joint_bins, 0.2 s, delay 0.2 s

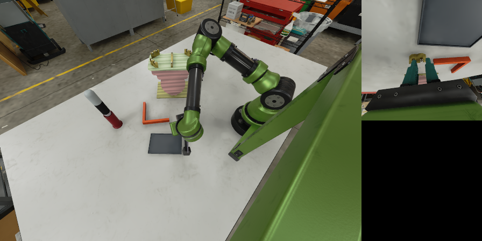R joints -10 68 81 123 -132 126 113, 219 268 810, 47 -26 -84, 47 88 -1, 22. Camera 28 452 1291, 36 -36 -86, -71 -71 0

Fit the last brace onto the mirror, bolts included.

145 128 139 136 139 108 93 60
